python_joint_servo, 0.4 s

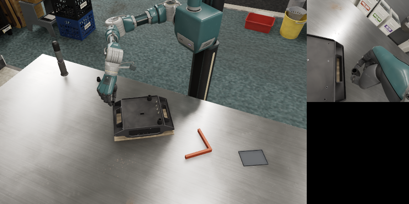R joints 83 18 -80 82 63 -64 34, 637 91 136, -1 3 -100, 85 52 1, 9, tips 15 28 124, 16 60 126, 7 44 69, -10 41 61, -22 40 55. Torso joints 594. Base. Camera 1004 898 1010, -43 -56 -71, -80 60 1
arm.servo_j([1.443, 0.316, -1.388, 1.422, 1.094, -1.122, 0.597])
arm.gripper.move(0.009)
arm.move_thumb(0.015, 0.028, 0.124)
arm.move_index(0.016, 0.060, 0.126)
arm.move_middle(0.007, 0.044, 0.069)
arm.move_ring(-0.010, 0.041, 0.061)
arm.move_little(-0.022, 0.040, 0.055)
torso.move(0.594)
base.move(0.000, 0.000, 0.000)

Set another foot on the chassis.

arm.servo_j([1.359, 0.245, -1.278, 1.264, 1.280, -1.010, 0.548])
arm.gripper.move(0.000)
arm.move_thumb(0.015, 0.034, 0.124)
arm.move_index(0.016, 0.055, 0.124)
arm.move_middle(0.006, 0.043, 0.069)
arm.move_little(-0.021, 0.040, 0.055)
torso.move(0.597)
